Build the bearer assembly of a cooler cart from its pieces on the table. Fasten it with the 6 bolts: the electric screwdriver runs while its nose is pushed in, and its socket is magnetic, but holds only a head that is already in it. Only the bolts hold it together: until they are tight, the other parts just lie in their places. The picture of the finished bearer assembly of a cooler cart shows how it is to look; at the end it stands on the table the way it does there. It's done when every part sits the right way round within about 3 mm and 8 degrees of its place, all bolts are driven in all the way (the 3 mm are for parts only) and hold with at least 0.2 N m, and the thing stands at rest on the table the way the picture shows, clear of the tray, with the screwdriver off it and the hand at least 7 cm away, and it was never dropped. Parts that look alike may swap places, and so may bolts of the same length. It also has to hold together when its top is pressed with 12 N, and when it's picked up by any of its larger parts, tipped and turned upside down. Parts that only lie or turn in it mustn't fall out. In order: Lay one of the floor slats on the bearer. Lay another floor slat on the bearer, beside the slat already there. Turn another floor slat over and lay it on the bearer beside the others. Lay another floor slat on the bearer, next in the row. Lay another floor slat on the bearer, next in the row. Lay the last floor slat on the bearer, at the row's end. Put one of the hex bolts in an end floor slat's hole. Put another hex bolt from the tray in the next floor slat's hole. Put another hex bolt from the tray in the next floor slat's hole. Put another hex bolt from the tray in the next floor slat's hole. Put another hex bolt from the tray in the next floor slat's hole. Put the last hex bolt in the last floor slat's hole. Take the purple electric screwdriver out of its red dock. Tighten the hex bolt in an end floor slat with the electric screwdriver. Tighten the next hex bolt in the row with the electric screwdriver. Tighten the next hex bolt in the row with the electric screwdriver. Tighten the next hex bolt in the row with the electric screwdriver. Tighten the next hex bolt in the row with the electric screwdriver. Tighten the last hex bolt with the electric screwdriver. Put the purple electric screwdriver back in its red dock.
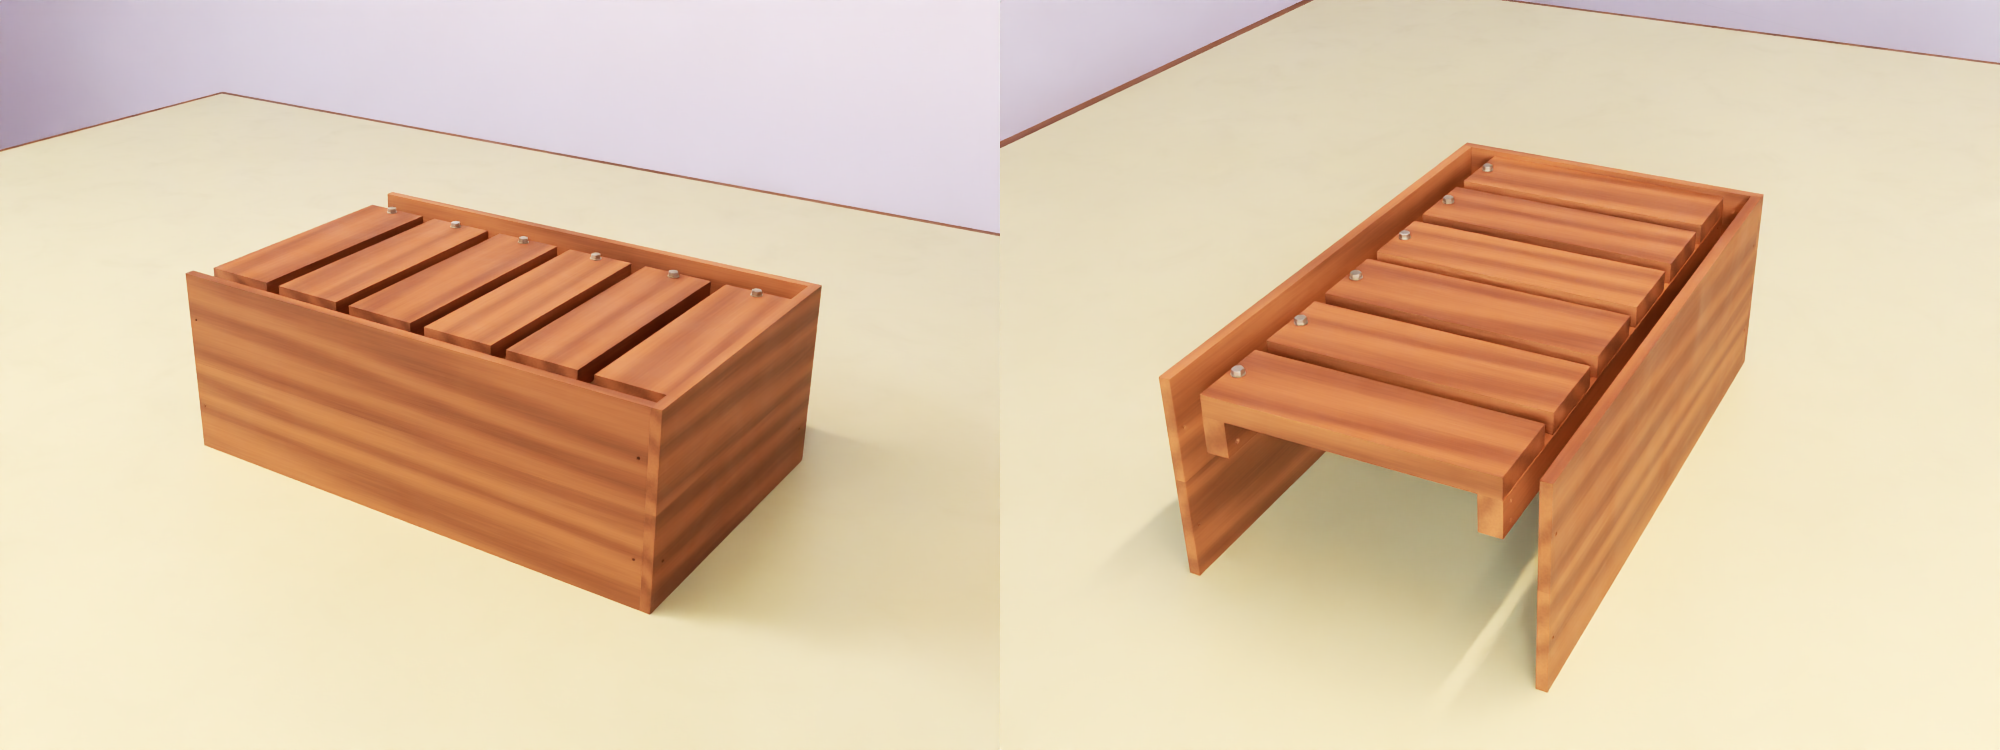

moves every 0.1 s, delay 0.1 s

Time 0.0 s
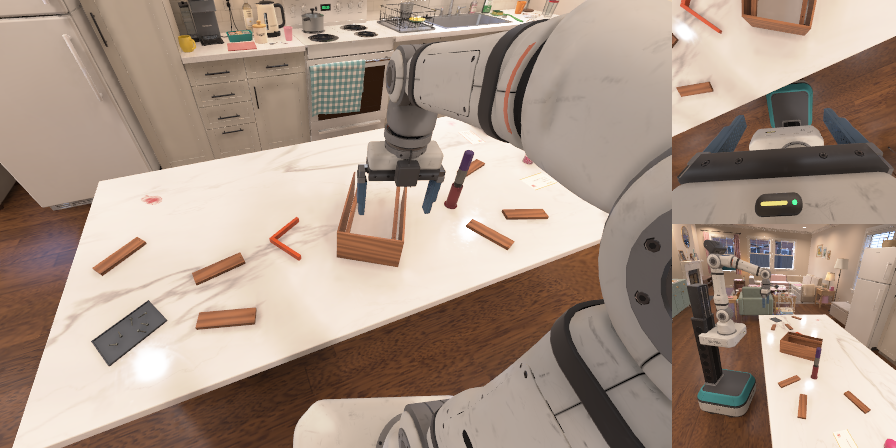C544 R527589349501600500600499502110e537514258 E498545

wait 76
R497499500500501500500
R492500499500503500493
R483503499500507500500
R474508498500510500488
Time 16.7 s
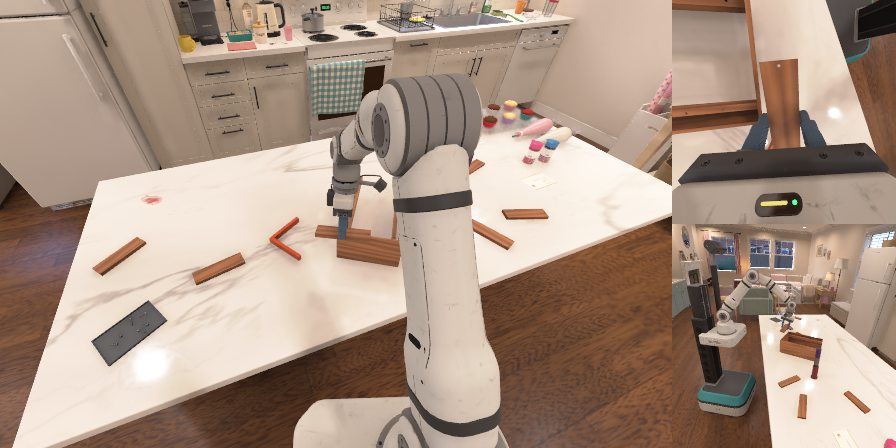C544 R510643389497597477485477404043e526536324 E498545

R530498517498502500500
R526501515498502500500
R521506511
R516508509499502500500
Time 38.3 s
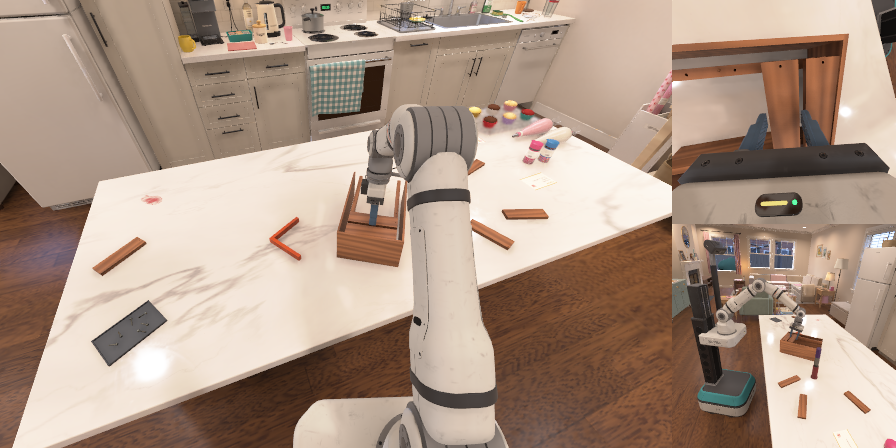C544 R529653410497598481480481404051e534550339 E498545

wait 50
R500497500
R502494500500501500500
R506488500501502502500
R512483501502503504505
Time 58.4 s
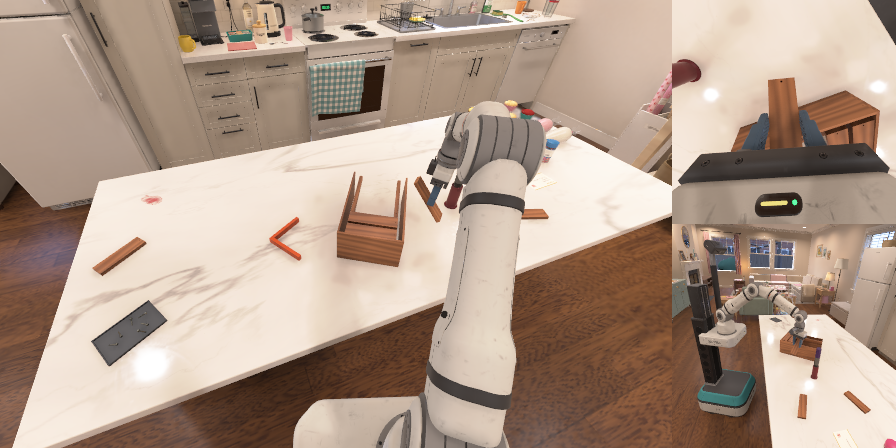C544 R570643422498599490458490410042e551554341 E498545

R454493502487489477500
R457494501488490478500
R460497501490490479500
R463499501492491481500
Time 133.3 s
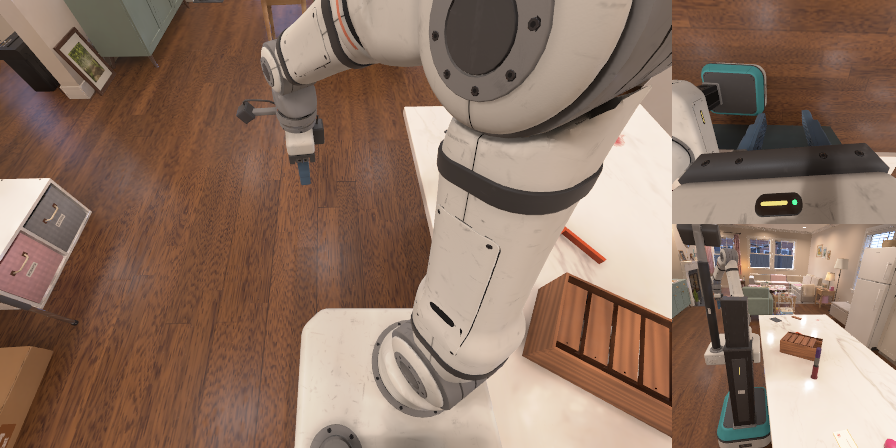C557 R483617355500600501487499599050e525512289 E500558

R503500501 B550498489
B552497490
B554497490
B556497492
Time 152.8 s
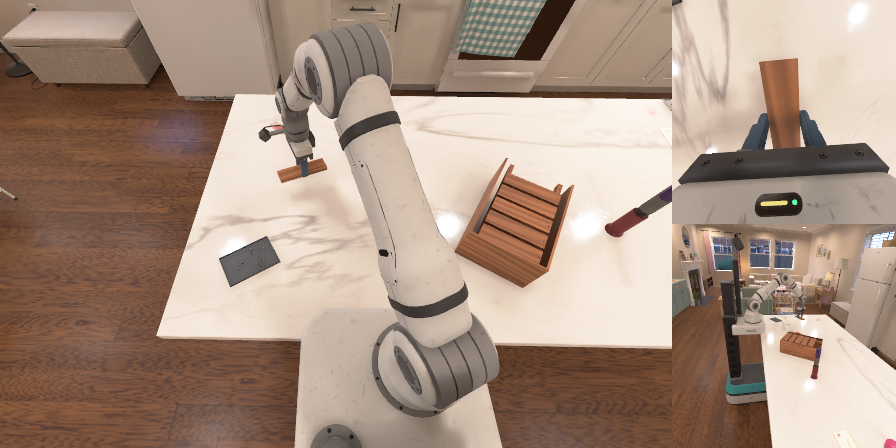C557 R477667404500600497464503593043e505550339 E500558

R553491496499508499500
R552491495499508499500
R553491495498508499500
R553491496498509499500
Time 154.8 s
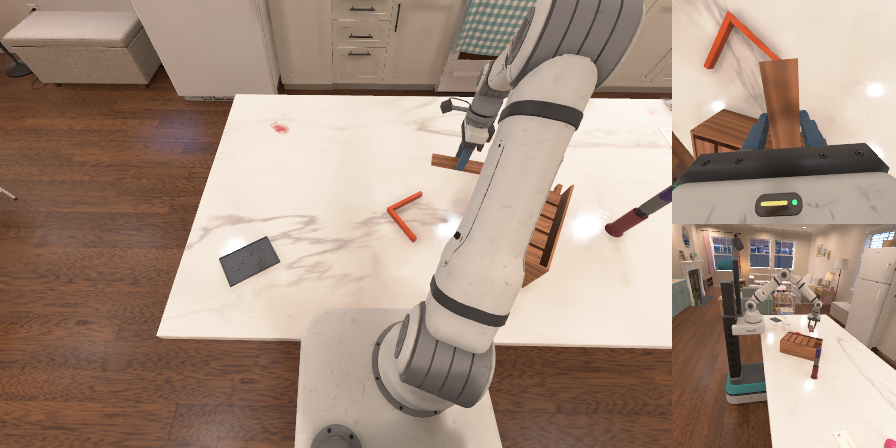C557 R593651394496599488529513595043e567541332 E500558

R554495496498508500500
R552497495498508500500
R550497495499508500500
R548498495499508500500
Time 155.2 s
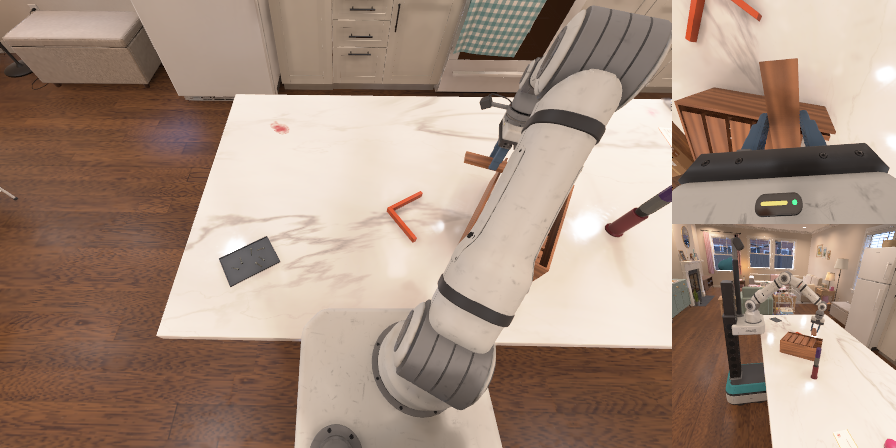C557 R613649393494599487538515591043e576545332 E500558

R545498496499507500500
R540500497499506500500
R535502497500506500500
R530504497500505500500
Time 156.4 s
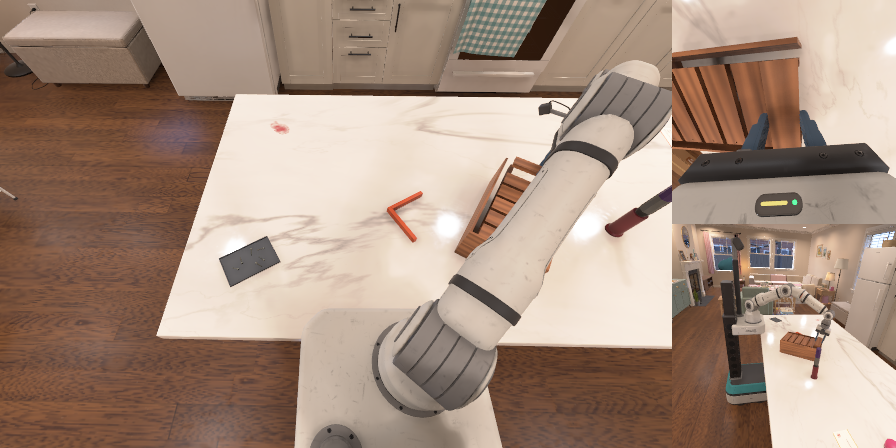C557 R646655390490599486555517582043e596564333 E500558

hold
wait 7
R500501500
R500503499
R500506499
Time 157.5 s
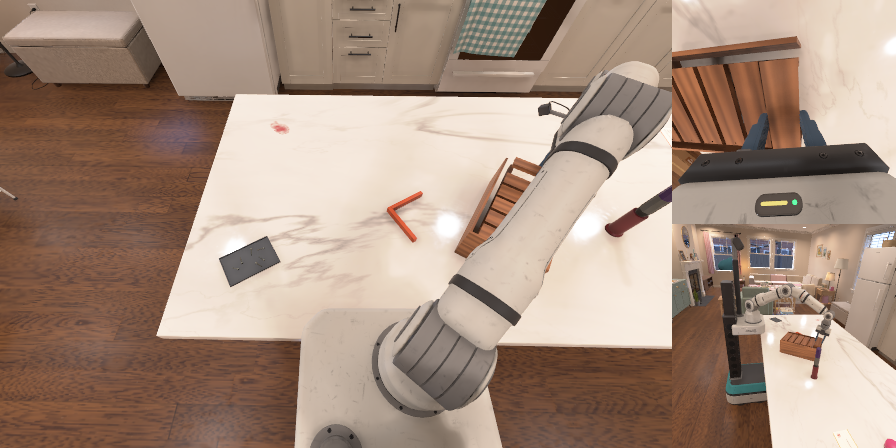C557 R647655390490599486555517582043e596565333 E500558

R500508500
R500508500
R500506500
R500504500
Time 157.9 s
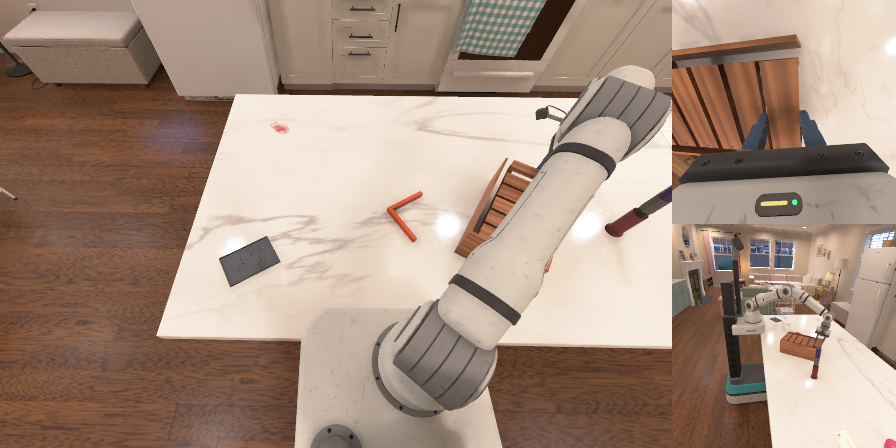C557 R646658390490599486555517582043e597566333 E500558

R500502500
hold
hold
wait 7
R500500500500500500514
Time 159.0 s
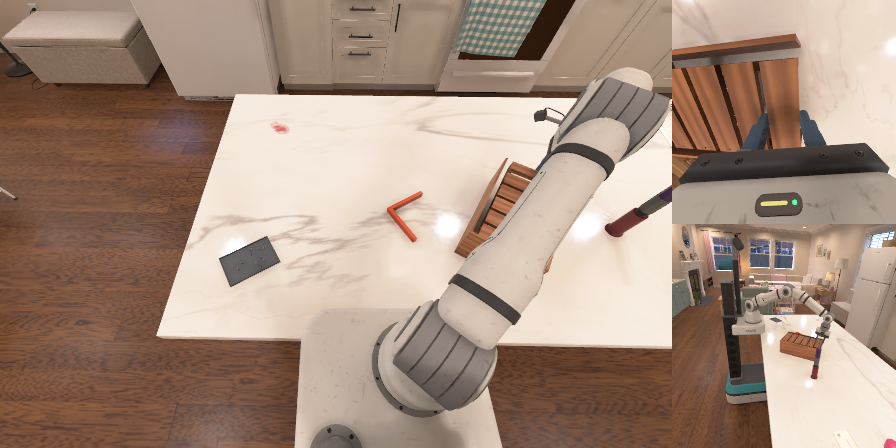C557 R646659390490599486555517582043e597566334 E500558

R500500500500500500507
hold
hold
hold
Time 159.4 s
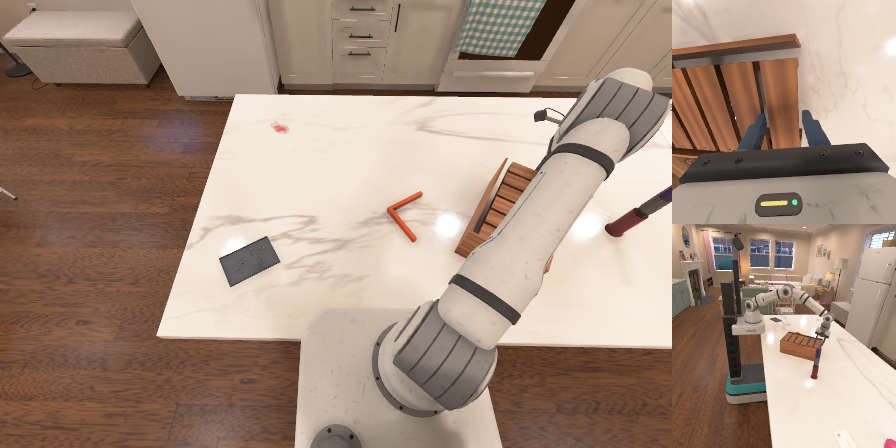C557 R646660390490599486555517582050e597567334 E500558

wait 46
R499497499
R498494499500501500500
R493489498499503499500
R485485496499505498497
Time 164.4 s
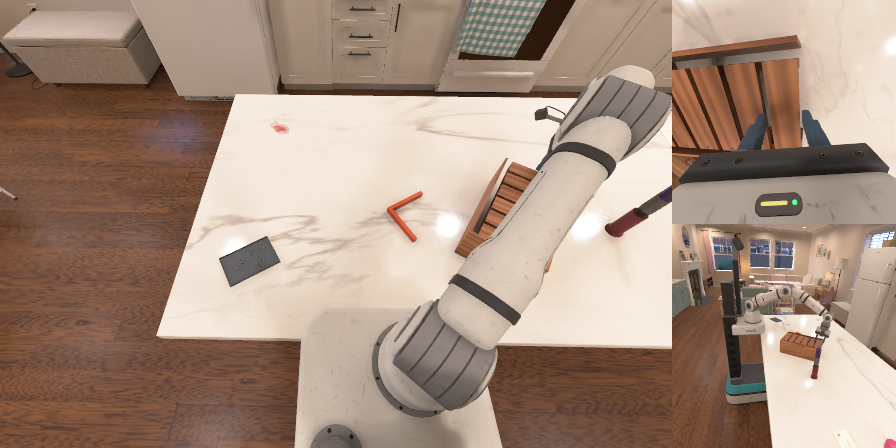C557 R646658390490599486556517581050e596565333 E500558

R475482494499508497507
R466481492498510496504
R457484490496513495500
R451487490496514494490
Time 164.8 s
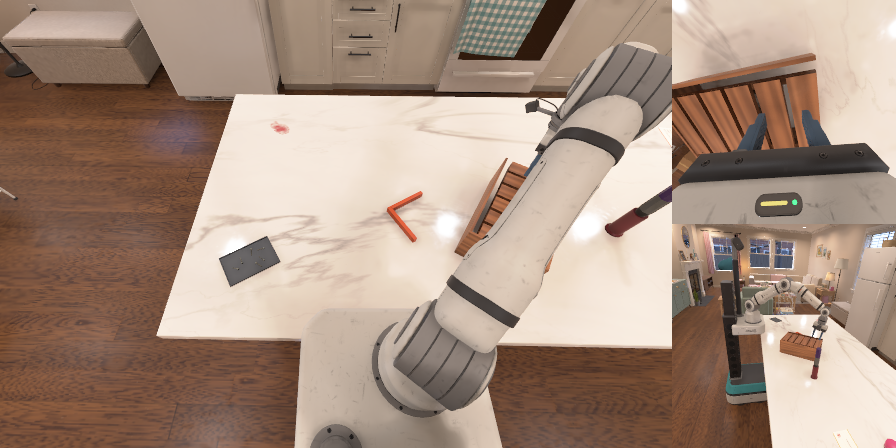C557 R634651387494599485566515573050e589554331 E500558

R449489489496515495500
R449492488495515495500
R449495488495516496500
R448497488495516496495
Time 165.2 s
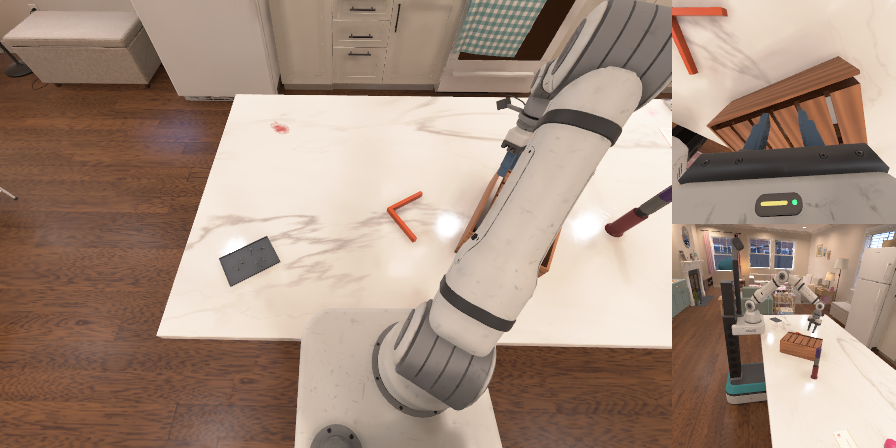C557 R610647382499598479584513553040e573539327 E500558

R447498487494516496500
R447499488494515497497
R447500489494515497500
R448501488493516497497
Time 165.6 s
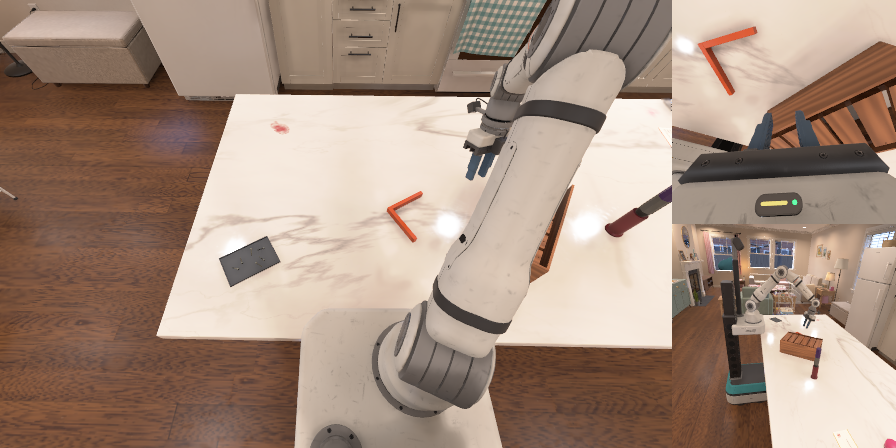C557 R590646378499596472593511534032e564534326 E500558

R448501488493516498500
R447502489494516498497
R447503489494516499500
R446503488493516499497
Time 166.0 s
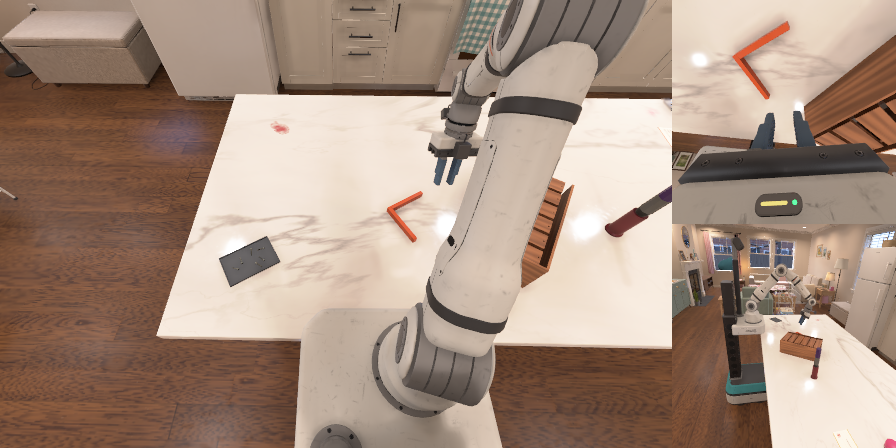C557 R568647373496593464599509511026e555532326 E500558

R447504488493516500500
R448505488493516500496
R448506488493516500500
R448507488493516501497
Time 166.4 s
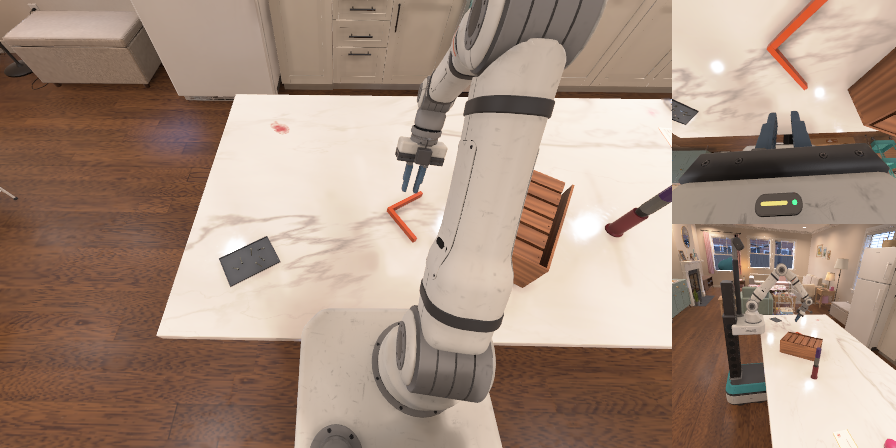C557 R545649368488589456599507486019e546531327 E500558

R448508489493516501500
R449508488493516502497
R448509488493517502500
R448509489493517503500
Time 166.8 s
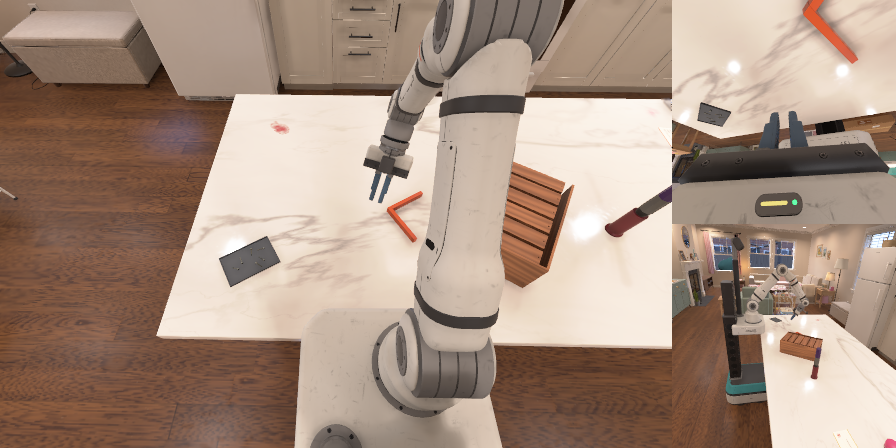C557 R520653362475584451592505460013e537533330 E500558

R448510489493517503500
R448510489494516504500
R448511489494516504500
R449513489494517504500
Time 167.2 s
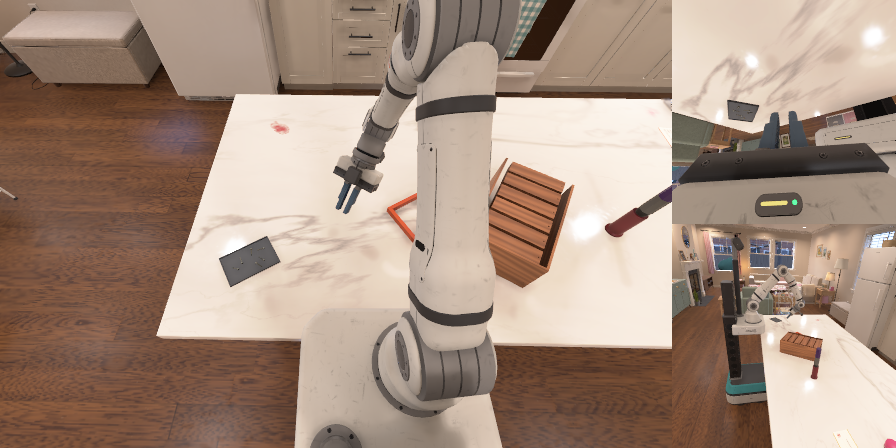C557 R501657358462578451581503442013e531535332 E500558

R450514489494517504500
R450514489495517505500
R451515489495517505500
R452516491496516505500
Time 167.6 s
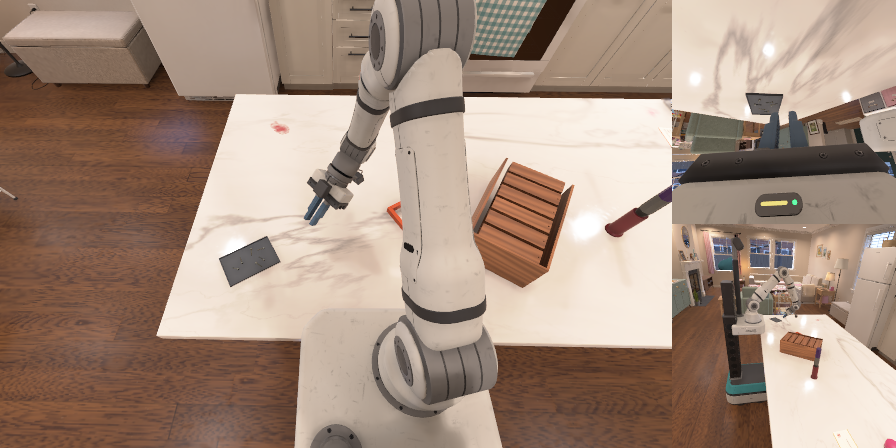C557 R480663352446571455565501424013e523538334 E500558

R455517491496515506500
R458517492497515506500
R463516492497514505500
R468515493498512504500
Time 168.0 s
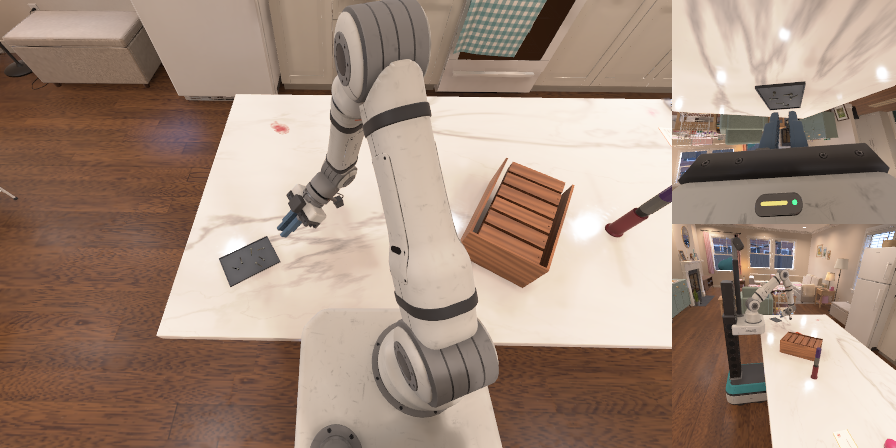C557 R461670348433565464547499412013e513544337 E500558

R473516495498510504500
R477516496499509504500
R482515497499508503500
R487514497499506502500
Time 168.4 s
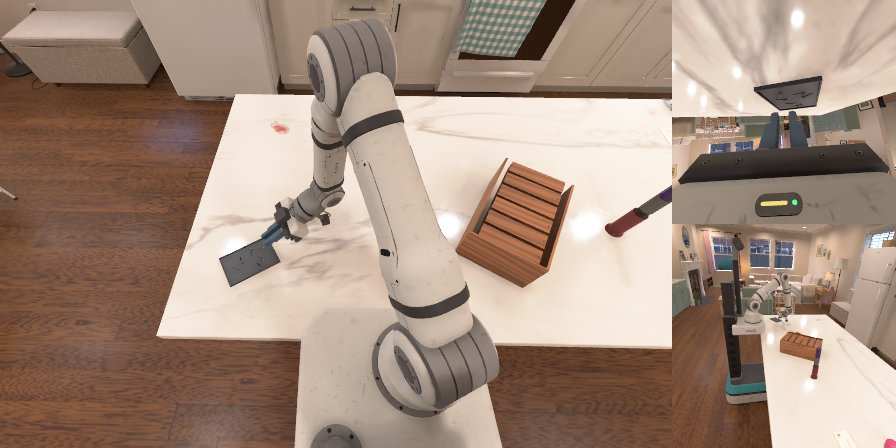C557 R450676346425560472534499406013e505550339 E500558

R492513499500504502500
R495510500500503502500
R498506500
R499503500
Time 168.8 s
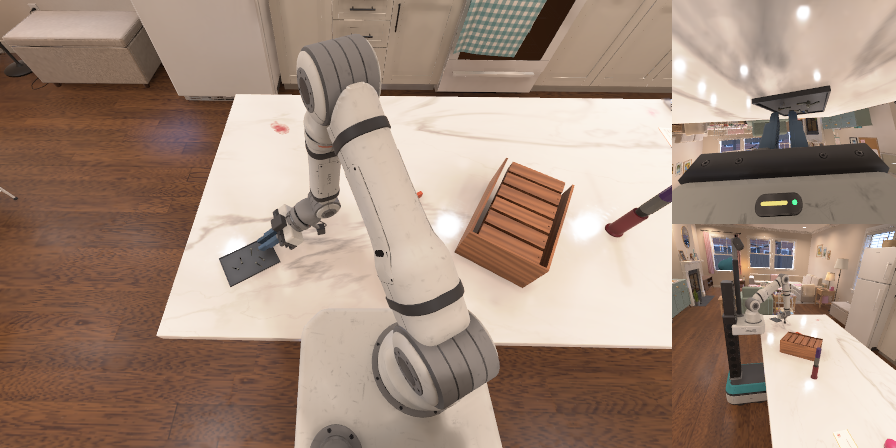C557 R447681345422558476528498404013e501556341 E500558

hold
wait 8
R500501500
R500503500
R500505500
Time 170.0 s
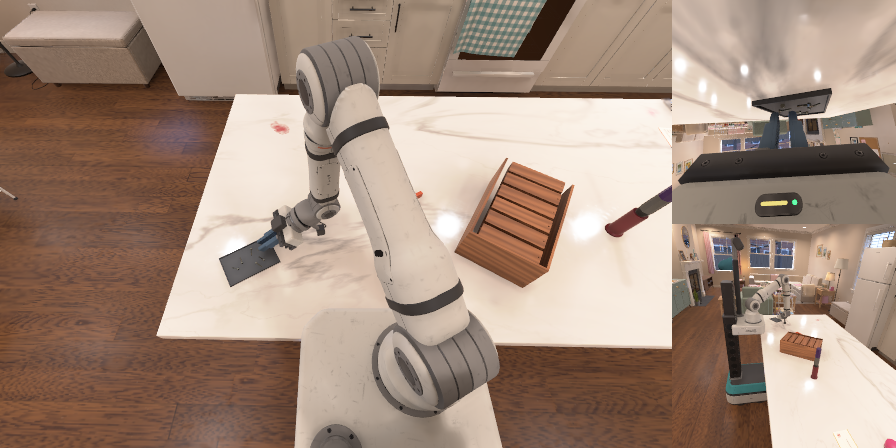C557 R447682345422558476528499404013e500557342 E500558

R500506500
R500505500
R500504500500500500487
R500503500
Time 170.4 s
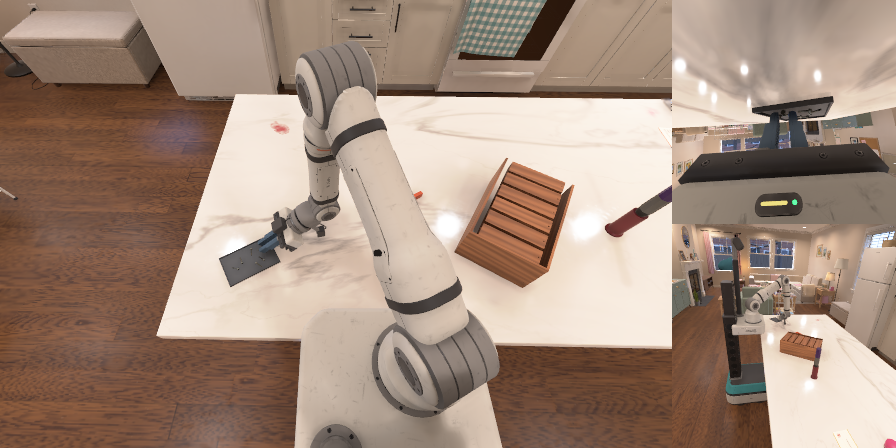C557 R446684345422558476528499404013e500559343 E500558

hold
R500500500
hold
hold
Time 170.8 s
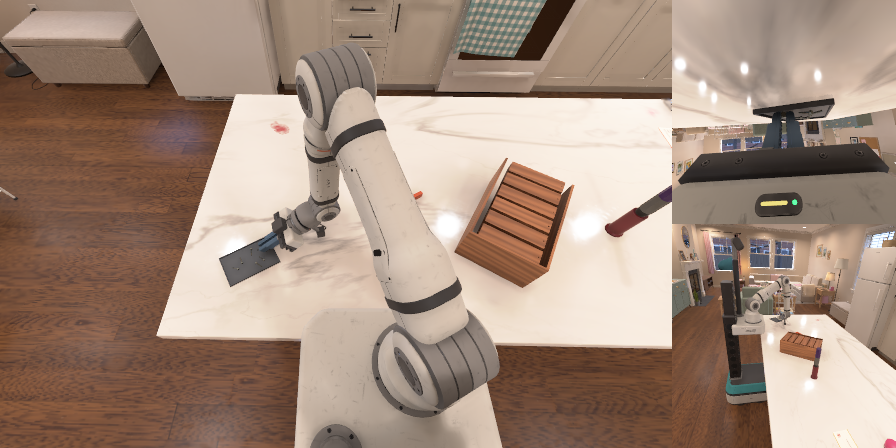C557 R446685345422557476528499404006e500559343 E500558

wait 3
R500497500
R501494500501500500500
R505489501503499501500
R511485503505497501500
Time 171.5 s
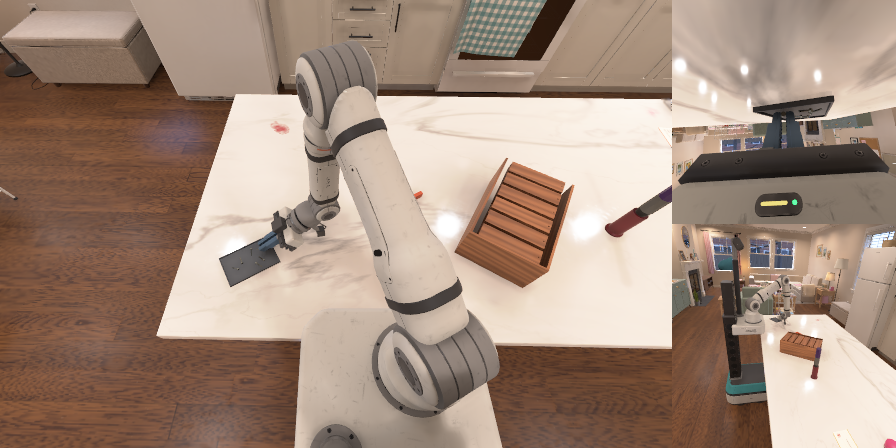C557 R447683345422558476528499404006e500558342 E500558

R521480505508496501500
R529478506511496501500
R539479507513495501500
R545481508515494501500
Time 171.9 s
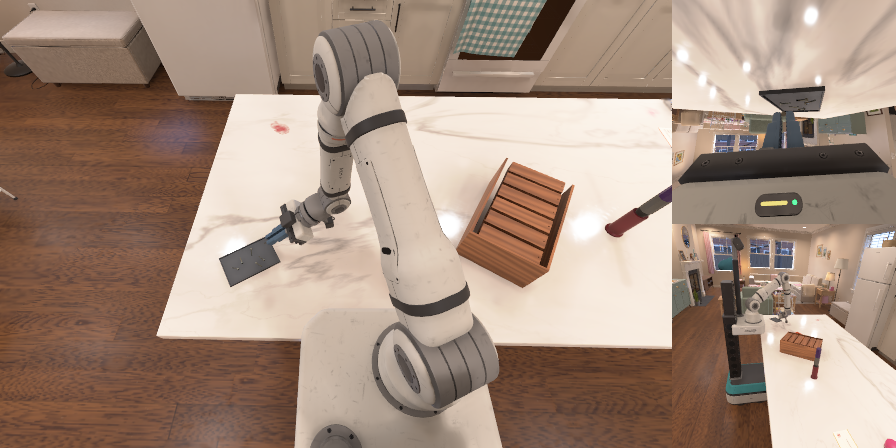C557 R457674348422559480533513407006e512548340 E500558

R549483508516494501500
R551485506516495500500
R552486505515495500500
R552487504515495499500
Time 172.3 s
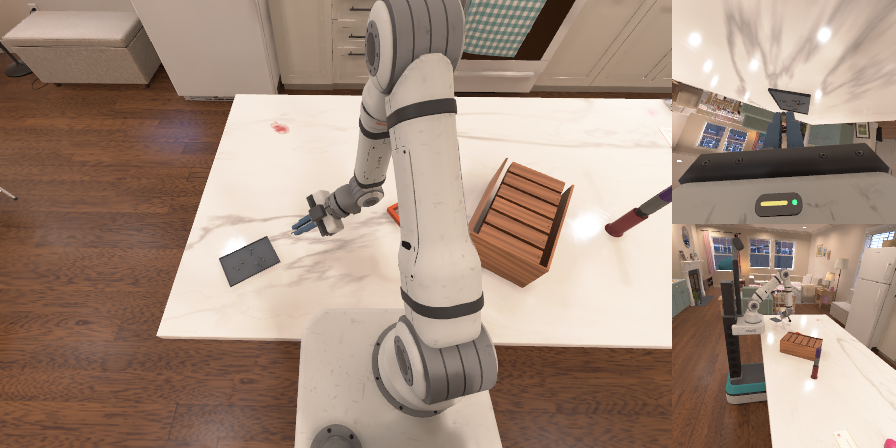C557 R475668351422562488539532414006e524541337 E500558

R552488503516496499500
R550489502516496498500
R548490501515496497500
R546491500514497497500
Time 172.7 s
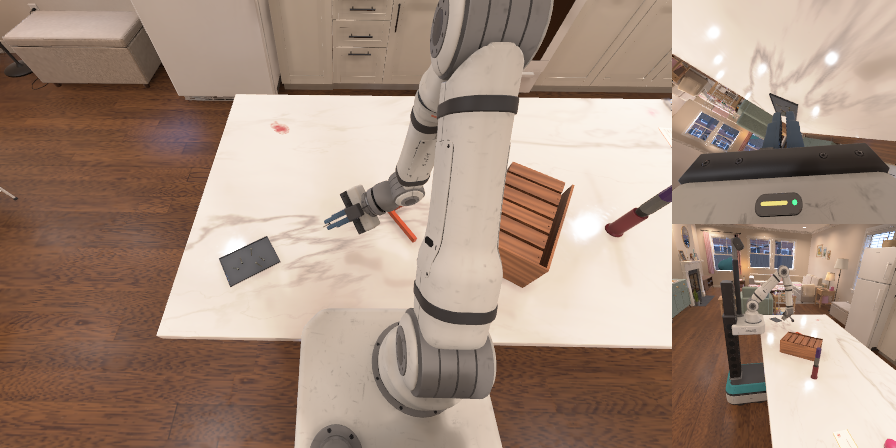C557 R497663352424565498545550426006e541535332 E500558

R543491499513497497500
R541492499512497497500
R538493498512497496500
R536494498512498496500
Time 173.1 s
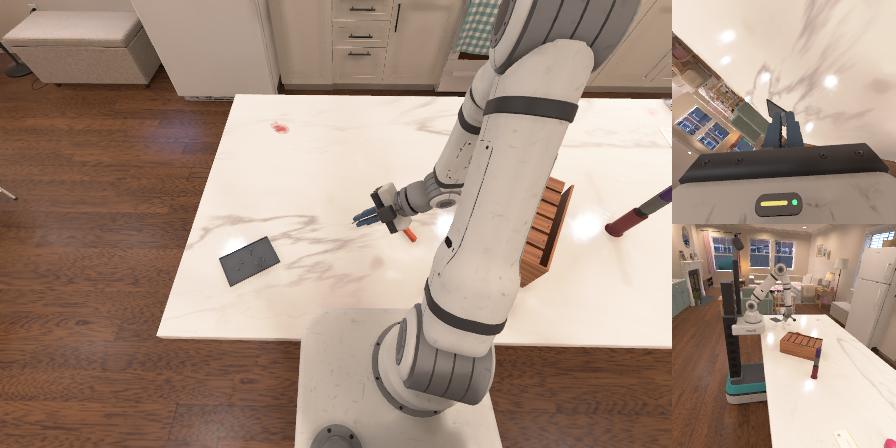C557 R516659352426567507550562439006e553530324 E500558

R534494498511498496500
R533494498510498495500
R531495497509498495500
R530495496509498495500
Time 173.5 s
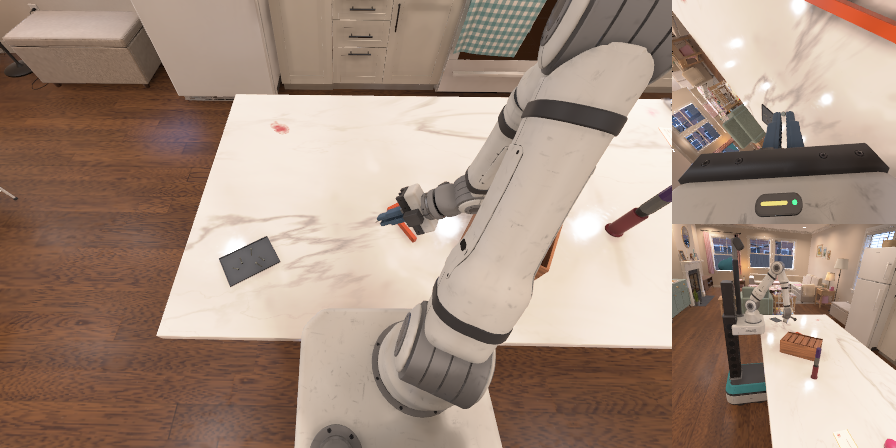C557 R531656351430569517556568452006e561526316 E500558

R529495496509497495500
R529496496508497495500
R528496497508497494500
R528496496508497494500
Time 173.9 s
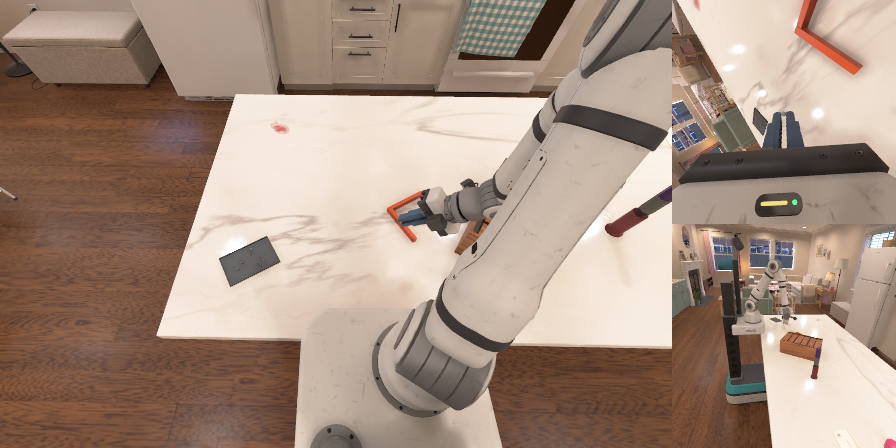C557 R543654349434572524562569463006e567524310 E500558

R528496495508497494500
R529496495508497493500
R530496495508497493500
R530496494508497492500
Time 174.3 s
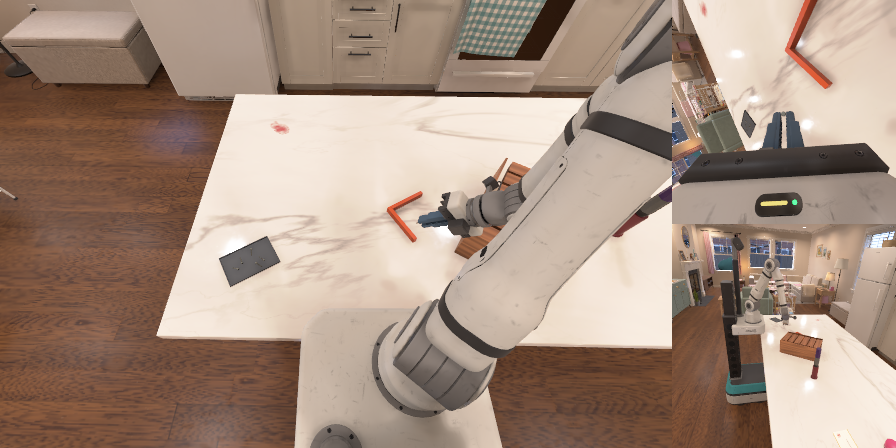C557 R557652347441574531571566476006e571522302 E500558

R531496494508496492500
R532496493508495491500
R533496492508495490500
R534496491508494490500
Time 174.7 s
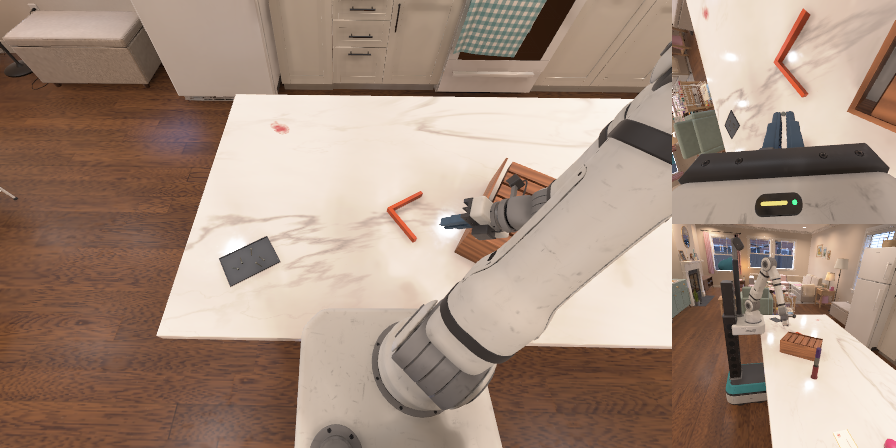C557 R569650344447577536578561487006e573521297 E500558

R536496491507494490500
R538496490507493489500
R538497489507492488500
R539497488507492487500
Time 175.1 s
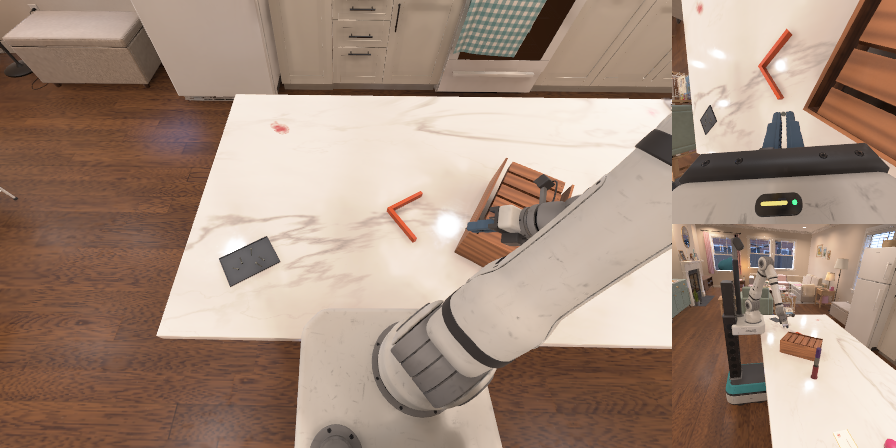C557 R584649340455580540587549501006e575520291 E500558

R540497487506491487500
R540497486505491487500
R539499485505490487500
R538500485504490487500
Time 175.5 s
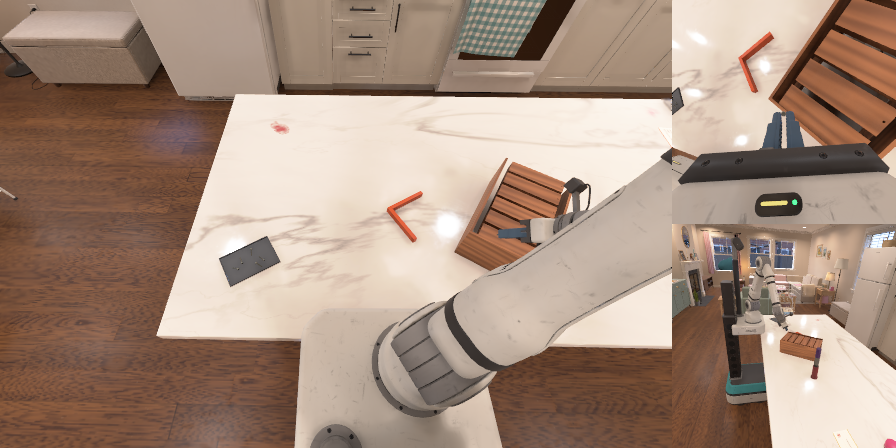C557 R601647334465583543594531517006e579520286 E500558

R535501486503491489500
R531502487502492490500
R526505488502493492500
R522506490501493493500
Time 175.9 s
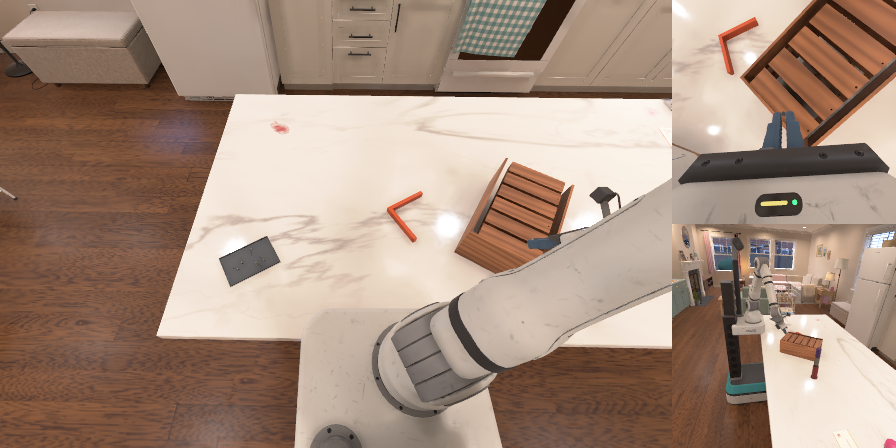C557 R616648328473586543594514531006e583521283 E500558

R516509492501494495500
R512510495500496497500
R507509497500498498500
R504508498500498499500
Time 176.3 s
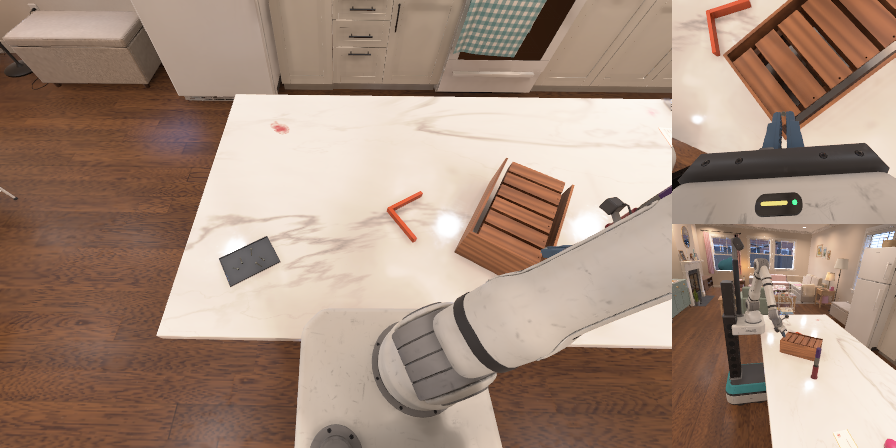C557 R623651325476587542592506539006e588524282 E500558

R501505499
R500503500
hold
hold
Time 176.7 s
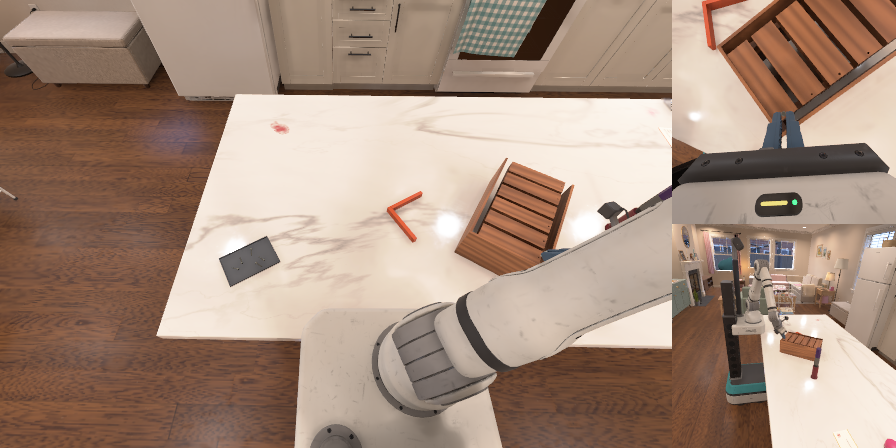C557 R624654324476587542591506541006e590526283 E500558

R500500500
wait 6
R500501500
R500503500
R500504500
R500504500
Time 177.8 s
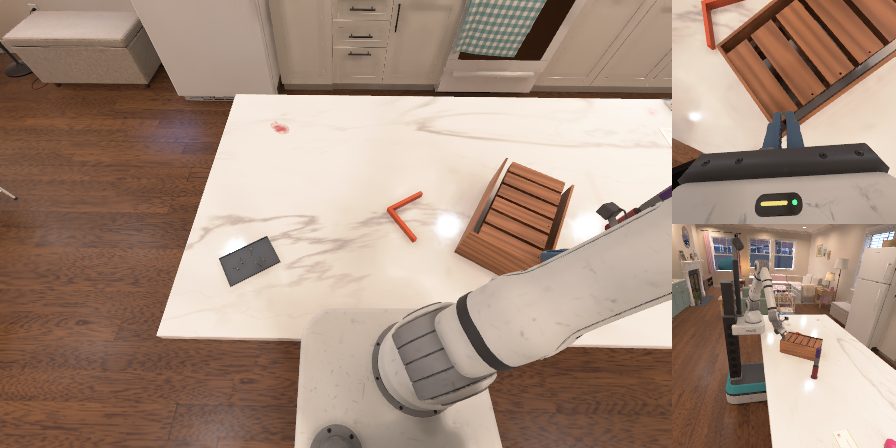C557 R624655324476587542591506541006e591526283 E500558

R500503500
R500503500
R500503500
R500503500
